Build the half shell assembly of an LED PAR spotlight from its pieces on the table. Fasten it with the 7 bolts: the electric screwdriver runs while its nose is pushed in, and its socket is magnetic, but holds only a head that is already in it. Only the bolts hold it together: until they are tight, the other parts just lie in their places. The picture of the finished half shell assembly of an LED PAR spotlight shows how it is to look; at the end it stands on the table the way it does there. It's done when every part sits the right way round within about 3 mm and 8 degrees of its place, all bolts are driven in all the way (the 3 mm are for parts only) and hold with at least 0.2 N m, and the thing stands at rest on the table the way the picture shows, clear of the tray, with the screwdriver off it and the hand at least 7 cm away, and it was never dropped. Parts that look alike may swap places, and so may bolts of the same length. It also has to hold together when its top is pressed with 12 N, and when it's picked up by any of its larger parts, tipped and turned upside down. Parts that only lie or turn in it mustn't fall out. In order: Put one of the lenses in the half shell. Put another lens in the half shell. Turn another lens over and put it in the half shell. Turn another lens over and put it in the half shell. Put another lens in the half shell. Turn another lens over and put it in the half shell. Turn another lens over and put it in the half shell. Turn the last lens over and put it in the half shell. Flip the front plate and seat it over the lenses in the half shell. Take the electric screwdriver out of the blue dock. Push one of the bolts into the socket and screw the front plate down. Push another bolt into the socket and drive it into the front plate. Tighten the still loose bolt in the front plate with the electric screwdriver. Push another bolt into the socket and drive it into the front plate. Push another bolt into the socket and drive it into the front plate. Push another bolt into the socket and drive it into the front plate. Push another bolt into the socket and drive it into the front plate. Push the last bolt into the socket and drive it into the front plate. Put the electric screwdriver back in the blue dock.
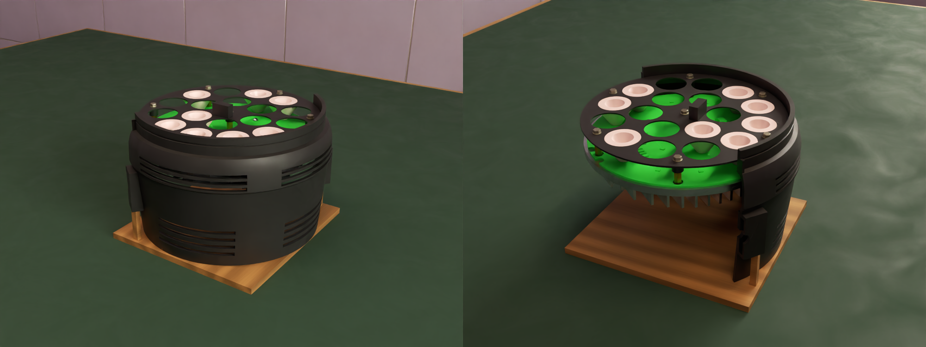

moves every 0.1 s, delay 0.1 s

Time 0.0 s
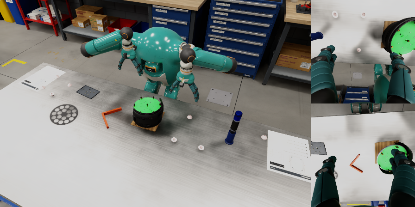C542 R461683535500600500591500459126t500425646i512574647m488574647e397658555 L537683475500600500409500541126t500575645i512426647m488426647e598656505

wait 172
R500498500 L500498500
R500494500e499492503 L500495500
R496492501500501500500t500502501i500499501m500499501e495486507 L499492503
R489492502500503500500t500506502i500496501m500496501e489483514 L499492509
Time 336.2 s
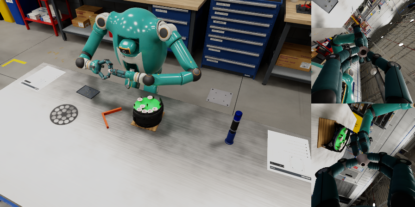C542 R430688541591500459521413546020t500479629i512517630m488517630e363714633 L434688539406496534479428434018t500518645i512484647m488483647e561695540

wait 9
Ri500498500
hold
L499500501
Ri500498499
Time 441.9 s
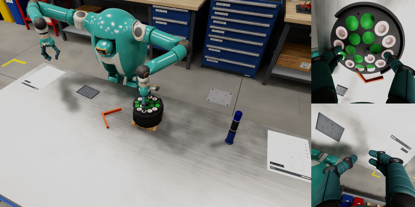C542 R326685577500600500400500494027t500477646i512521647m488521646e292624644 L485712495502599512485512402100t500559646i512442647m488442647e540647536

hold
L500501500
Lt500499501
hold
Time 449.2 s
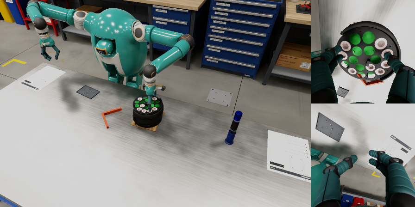C542 R326685577500600500400500494027t500477646i512521647m488521646e292624644 L493712495502599512484512402100t500560645i512442647m488442647e543641541

L498501499
L499502499
hold
hold
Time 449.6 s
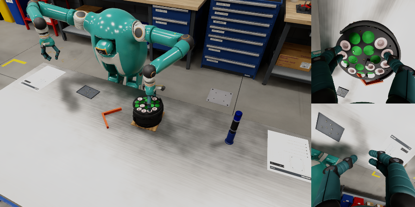C542 R326685577500600500400500494027t500477646i512521647m488521646e292624644 L493712495502599512484512402100t500559645i512442647m488442647e543641540

L501502501
hold
hold
hold
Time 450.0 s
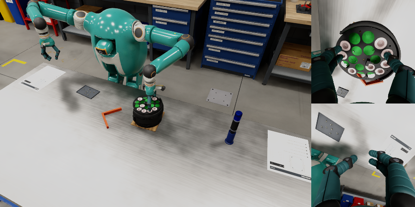C542 R326685577500600500400500494027t500477646i512521647m488521646e292624644 L493712495502599512484512402100t500559645i512442647m488442647e543641540

hold
Lt500499501
hold
Le501508501
L501502501501501500500t500498500
L501502500
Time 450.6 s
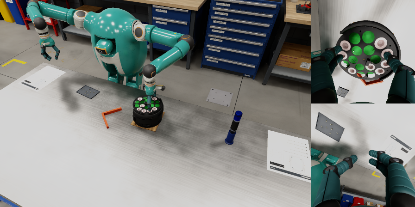C542 R326684577500600500400500494027t500477646i512521647m488521646e292623644 L493711495502599512484512402099t500559646i512442647m488442647e544642541

L500503501501500500500t500500499
hold
L500500500t500502500
hold
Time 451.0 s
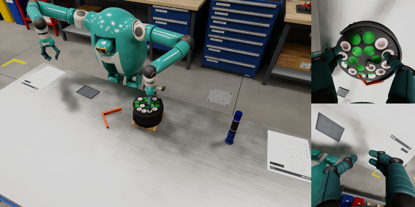C542 R326685577500600500400500494027t500477646i512521647m488521646e292623644 L493712495502599512484512402099t500558645i512442647m488442647e544643541

hold
hold
hold
hold
hold
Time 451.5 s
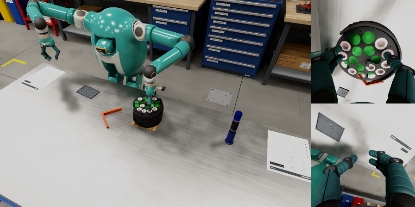C542 R326685577500600500400500494027t500477646i512521647m488521646e292623644 L493712495502599512484512402099t500559646i512442647m488442647e544643541

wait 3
L500500500
L500497500
L500493500500501500500
L499490499500505500500
L497489499500511500500
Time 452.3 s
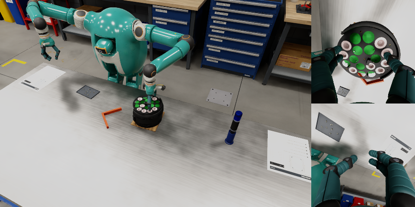C542 R326685577500600500400500494027t500477646i512521647m488521646e292623644 L493710495502599512481512403100t500559646i512442647m488442647e543642541

L495493499500518500500
L494497498500524500500
L494500497500528500500
L493500497500529500500
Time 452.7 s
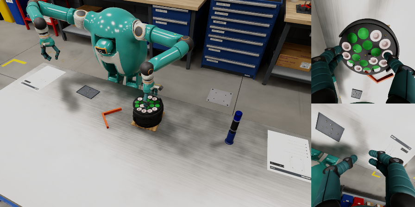C542 R326685577500600500400500494027t500477646i512521647m488521646e292623644 L491708494506599511455512412100t500559646i512442647m488442647e542643539

L494501498500528500500
L494502498500525500500
L496505499500519500500
L497507500500512500500
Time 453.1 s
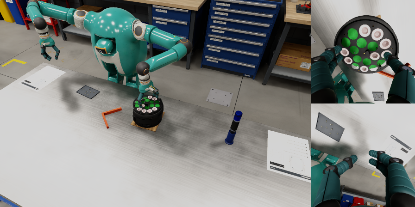C542 R326685577500600500400500494027t500477646i512521647m488521646e292623644 L489709493510599508422512438100t500559646i512442647m488442647e540646536

L499507500500506500500
L500506500
L500504500
hold
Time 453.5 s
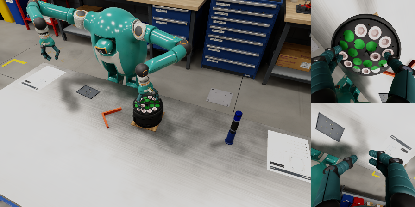C542 R326685577500600500400500493027t500477646i512521647m488521646e292623644 L488711493510599507419512442100t500559646i512442647m488442647e540648536

hold
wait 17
L499501499
L499502499
L499502499
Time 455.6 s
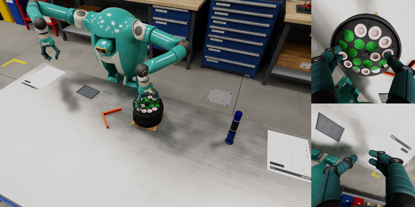C542 R326685577500600500400500494027t500477646i512521647m488521646e292623644 L488711493510599507419512442100t500559646i512442647m488442647e540648536

L499501499
hold
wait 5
L500501500
L501502500
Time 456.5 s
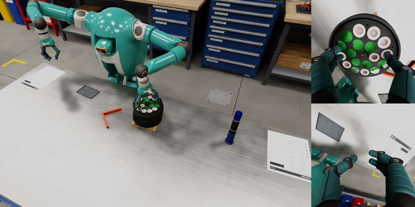C542 R326685577500600500400500494027t500477646i512521647m488521646e292623644 L488712492510599507419512442100t500559646i512442647m488442647e539649536

hold
L500502500
hold
L500503500
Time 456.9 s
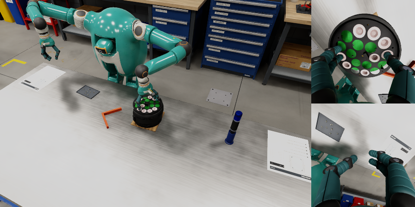C542 R326685577500600500400500494027t500477646i512521647m488521646e292623644 L488712492510599507419512442100t500559646i512442647m488442647e539649536

L500502500
hold
L499502500
hold
L500501501
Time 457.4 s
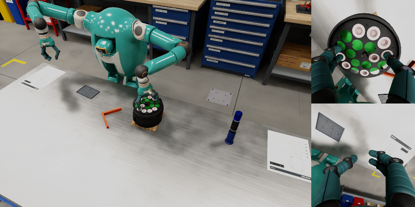C542 R326685577500600500400500494027t500477646i512521647m488521646e292623644 L487713492510599507419512442099t500559646i512442647m488442647e539649536

L501501502
L501502502
hold
hold
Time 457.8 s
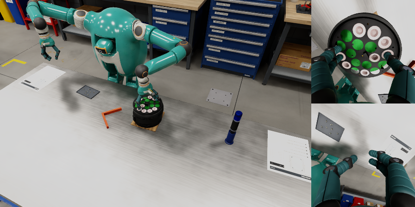C542 R326685577500600500400500493027t500477646i512521647m488521646e292623644 L488713493510599507419512442100t500559646i512442647m488442647e540649536

L499502500501500499500t500499500
L498501500
L499502500
L500502501
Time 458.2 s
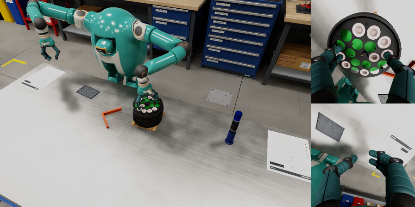C542 R326685577500600500400500494027t500477646i512521647m488521646e292623644 L487713493510599507420512442099t500558645i512442647m488442647e539649536

L501502502
L501502502
hold
hold
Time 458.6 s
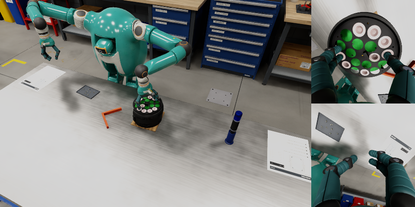C542 R326685577500600500400500494027t500477646i512521647m488521646e292623644 L487713493510599507420512442100t500559645i512442647m488442647e539649536

hold
L500502500
hold
hold
hold
